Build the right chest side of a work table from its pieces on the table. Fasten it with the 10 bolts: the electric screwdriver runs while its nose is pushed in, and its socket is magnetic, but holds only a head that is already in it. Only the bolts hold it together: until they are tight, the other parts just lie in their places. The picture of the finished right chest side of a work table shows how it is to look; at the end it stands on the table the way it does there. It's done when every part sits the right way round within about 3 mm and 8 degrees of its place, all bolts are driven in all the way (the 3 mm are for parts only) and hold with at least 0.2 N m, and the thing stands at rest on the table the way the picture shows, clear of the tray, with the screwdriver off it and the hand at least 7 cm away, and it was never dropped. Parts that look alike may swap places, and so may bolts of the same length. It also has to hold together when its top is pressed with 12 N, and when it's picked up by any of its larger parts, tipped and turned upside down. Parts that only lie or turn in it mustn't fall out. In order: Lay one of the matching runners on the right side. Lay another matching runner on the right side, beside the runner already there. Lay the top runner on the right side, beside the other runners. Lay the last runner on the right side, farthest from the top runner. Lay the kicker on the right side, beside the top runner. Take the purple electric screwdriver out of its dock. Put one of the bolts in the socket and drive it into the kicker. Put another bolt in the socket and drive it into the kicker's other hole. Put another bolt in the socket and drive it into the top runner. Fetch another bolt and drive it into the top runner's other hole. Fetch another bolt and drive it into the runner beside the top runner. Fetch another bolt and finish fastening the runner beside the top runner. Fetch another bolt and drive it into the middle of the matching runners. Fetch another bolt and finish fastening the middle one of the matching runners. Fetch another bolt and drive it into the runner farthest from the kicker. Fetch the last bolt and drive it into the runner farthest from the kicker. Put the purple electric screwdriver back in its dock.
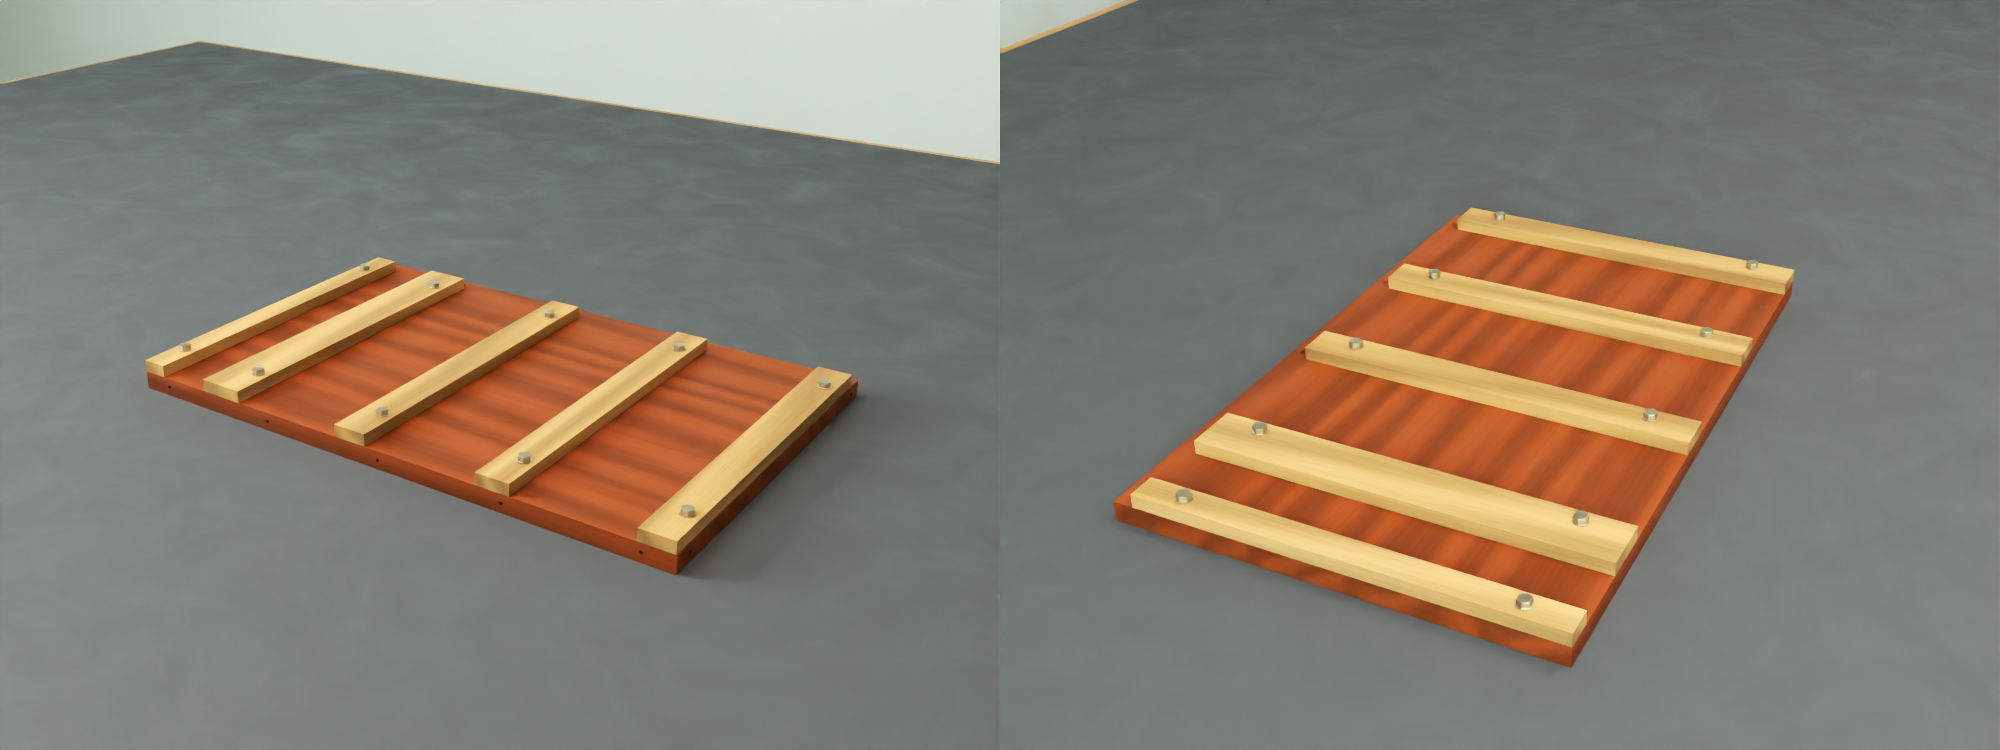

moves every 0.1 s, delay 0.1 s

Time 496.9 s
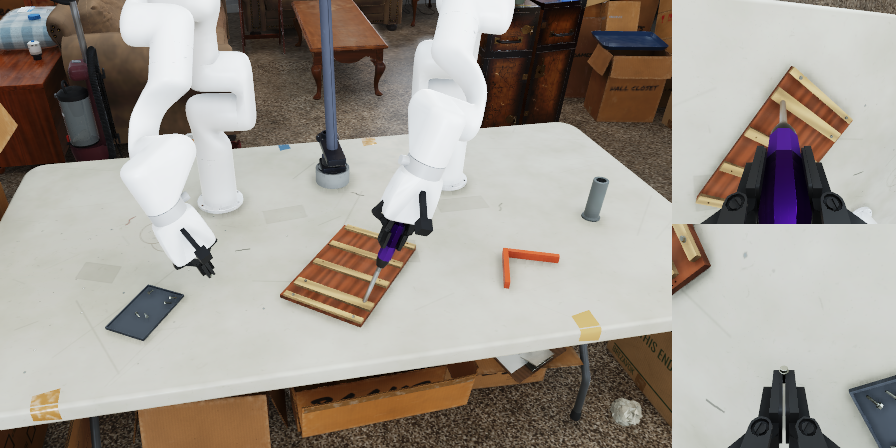C535 R434704495540591507433534434002e418582573 L529679485464593491409463482027e574587588

R555496515489475480500 L498477505501496500500
R554496514488477480500 L493467512503493500500
R555496514487477479500 L488467524504490501500
R554496514485479480500 L482475535505489501500
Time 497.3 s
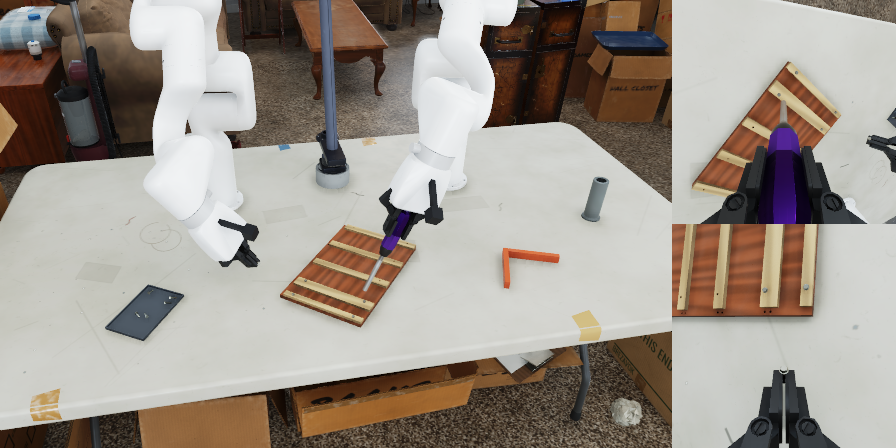C535 R458702502561578511472534410002e420582571 L528669489463593491411462473027e574584596

R553498513484481480500 L480482540505489501500
R553501515483481479500 L481483540505489501500
R548504514484484481500 L483486535505490501500
R540506511486489485500 L484492529504493501500
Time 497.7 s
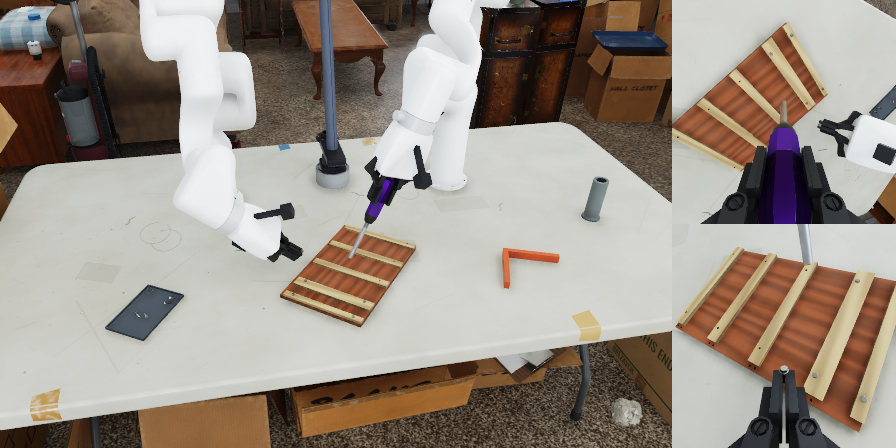C535 R478702507576563515505517402002e422584567 L520661504463593491417463458027e575581608

R530508507491493490500 L487498520503495500500
R520508505495497495500 L492502510502497500500
R513506502498499498500 L494505505
R508504502 L497505501500499501500
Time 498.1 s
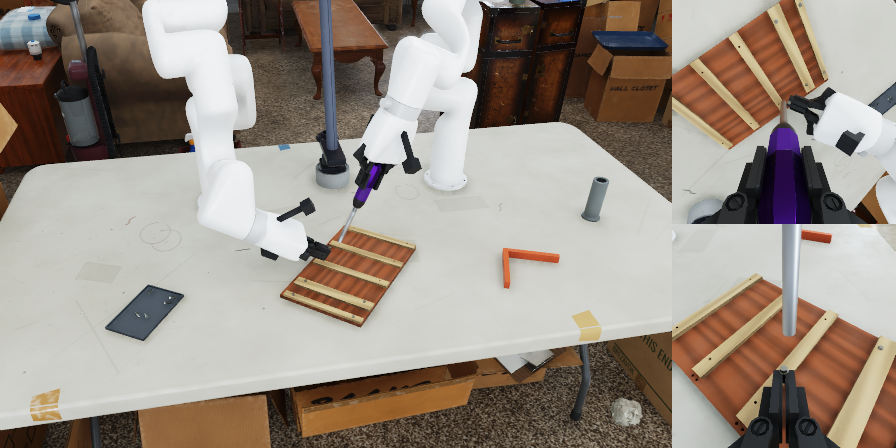C535 R492705510584552516518500402002e425587559 L515660513464593492421465449027e576580614

R504502501 L498503500
R502501500
hold
hold
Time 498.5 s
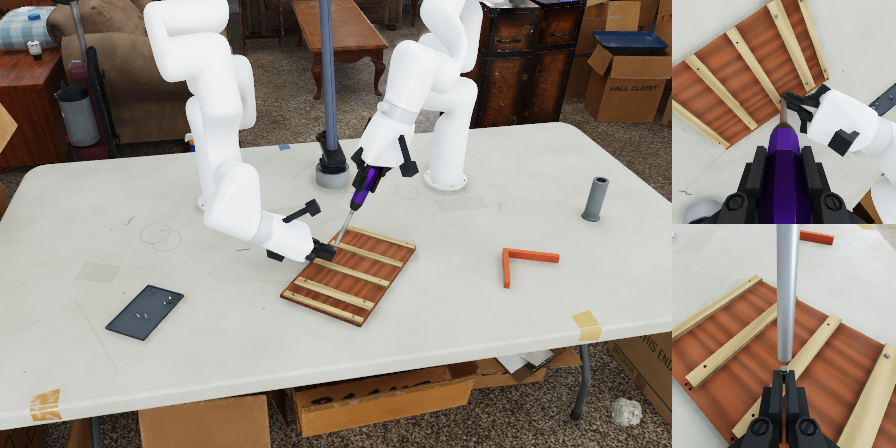C535 R494706510584552516518500402002e426587559 L514662514463593492422464449027e576580614

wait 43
L500500500
L500502500
L500504500
L500505500
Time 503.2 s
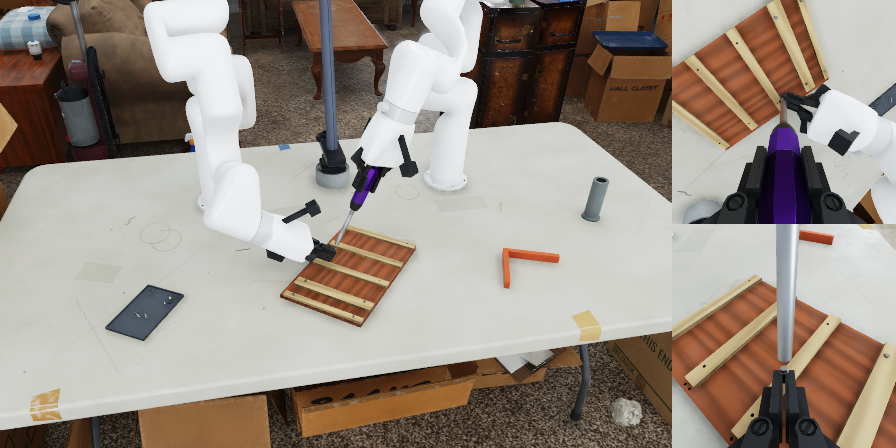C535 R494706510584552516518500402002e426587559 L514662514463593492422465449027e576580614

L500503500
L500502500
L500502500
L500502500
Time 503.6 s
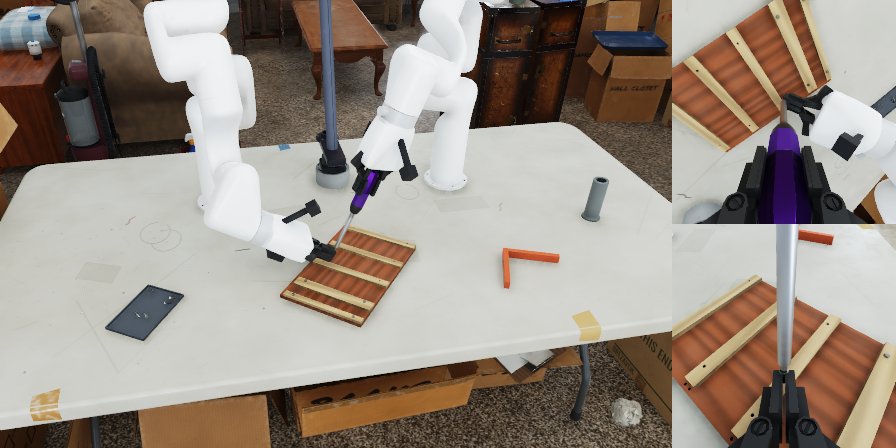C535 R494706510584552516518500402002e426587559 L514664513463593492422464449027e576580613

L499501500
L499501500
L499501500
L499501500
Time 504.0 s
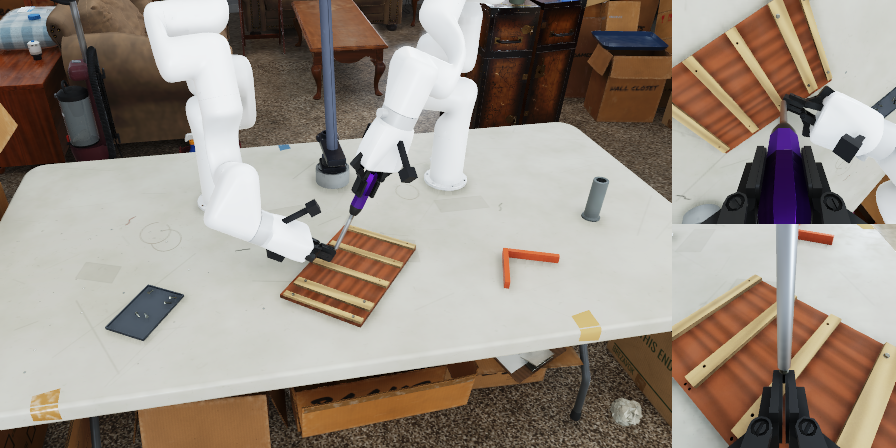C535 R494706510584552516518500402002e426587559 L514665514463593492422464449027e575580613

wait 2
R500499500 L500500500
L500501500
L500499500
R500500500
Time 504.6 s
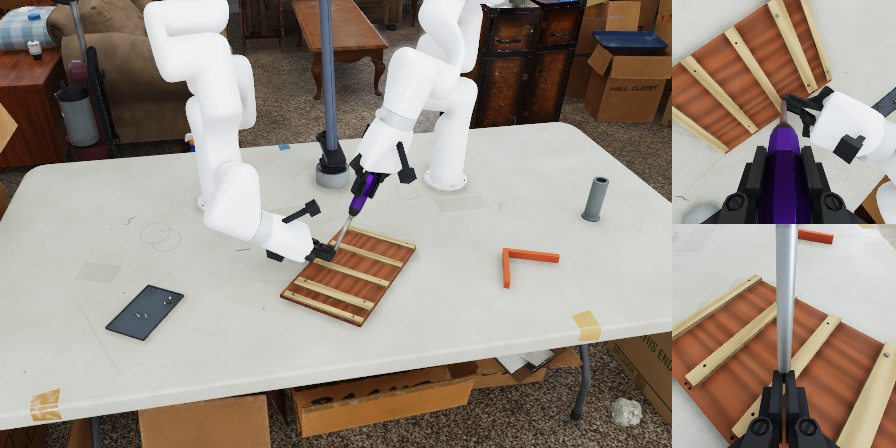C535 R494706510584552516518500402002e426587559 L513665514463593492422464449027e575580613

hold
L500500500
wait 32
L500500499499504499500
L499500499496511499500
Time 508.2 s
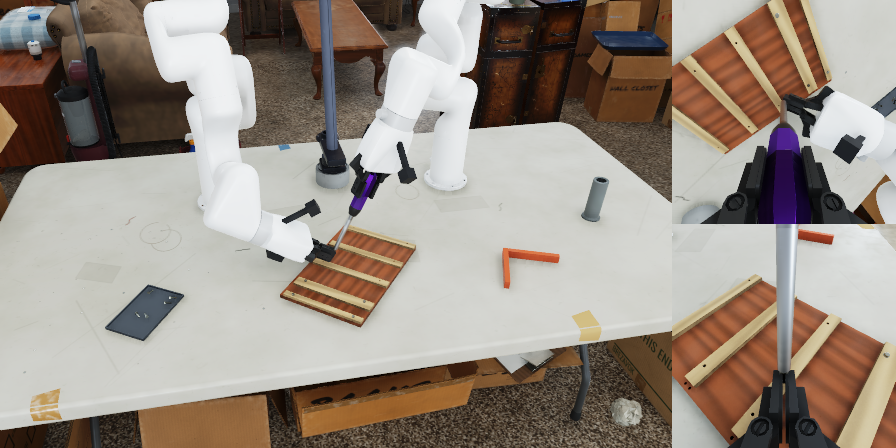C535 R494706510584552516518500402002e426587559 L513665514463593492422464449027e575580613

L499500499493516499500
L499500499492518498500
L499500500493518498500
L500500500493518499500
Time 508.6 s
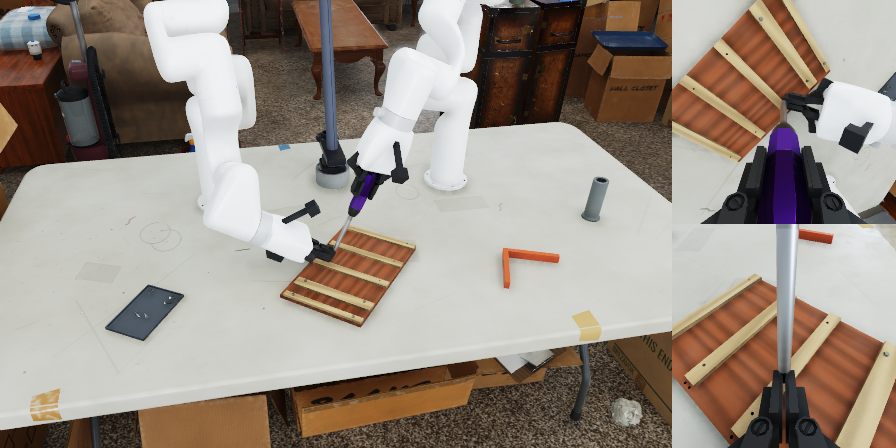C535 R494706510584552516518500402002e426587559 L513665513464593492411463473027e575580612

L500500500493517499500
L500499500493517498500
L500499500492518499500
L500500500493518499500
